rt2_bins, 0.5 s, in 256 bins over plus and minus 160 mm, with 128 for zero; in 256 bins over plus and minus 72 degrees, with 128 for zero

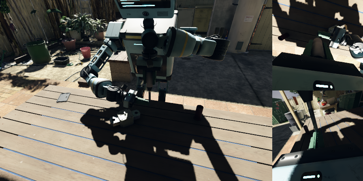R 477 79 175, 0 99 -12, 100 0 0, 2. L 480 90 314, 0 1 -100, -1 -100 -1, 33. Base. Camera 1108 221 690, -79 -26 -55, -28 96 -4

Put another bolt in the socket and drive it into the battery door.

0 128 129 128 129 128 128 212 128 128 128 128 128 128 255 128 128 128
